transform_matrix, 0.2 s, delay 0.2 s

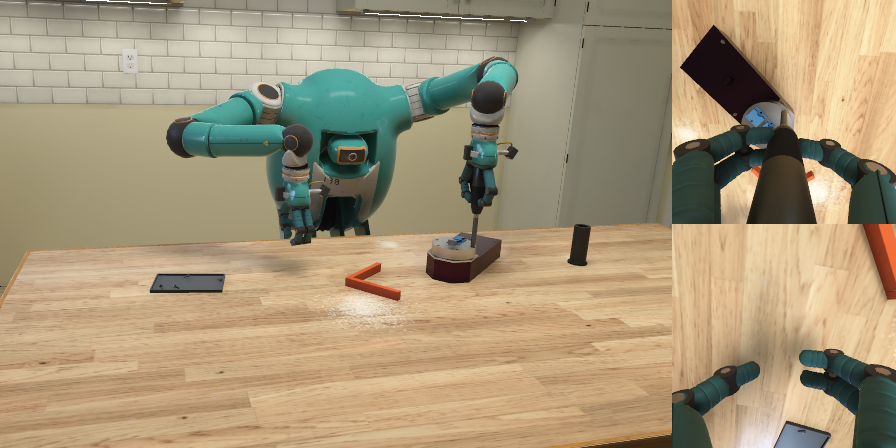R 503 -227 65, -3 0 -100, 98 21 -3, 38, tips 0 -32 131, 12 22 131, -12 23 131. L 636 157 175, -1 0 -100, 100 -1 -1, 19, tips 0 20 129, 12 -17 129, -12 -15 129. Base. Camera 1915 -524 527, -92 26 -28, 26 97 4
right matrix: -0.215 0.976 -0.026 0.503 0.977 0.215 -0.003 -0.227 0.003 -0.026 -1.000 0.065; gripper: 0.038; thumb: 0.000 -0.032 0.131; index: 0.012 0.022 0.131; middle: -0.012 0.023 0.131
left matrix: 0.013 1.000 -0.011 0.636 1.000 -0.013 -0.003 0.157 -0.003 -0.011 -1.000 0.175; gripper: 0.019; thumb: 0.000 0.020 0.129; index: 0.012 -0.017 0.129; middle: -0.012 -0.015 0.129
base: 0.000 0.000 0.000

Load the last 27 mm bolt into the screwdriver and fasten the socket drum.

right matrix: -0.260 0.965 -0.043 0.516 0.966 0.260 -0.009 -0.319 0.003 -0.044 -0.999 0.056; gripper: 0.020; thumb: 0.000 -0.022 0.129; index: 0.012 0.014 0.130; middle: -0.012 0.013 0.131
left matrix: 0.014 1.000 -0.015 0.636 1.000 -0.014 0.000 0.158 0.000 -0.015 -1.000 0.168; gripper: 0.004; thumb: 0.000 0.007 0.123; index: 0.012 -0.003 0.123; middle: -0.012 -0.006 0.125
